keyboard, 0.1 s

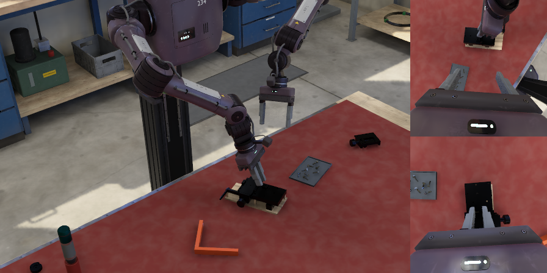R 121 1179 1483, 33 93 -17, -47 0 -88, 17. L 183 1059 1641, -10 90 -42, -89 11 44, 83. Base. Camera 1263, -3 56 83, 100 5 0

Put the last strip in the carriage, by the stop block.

R> f2 x17
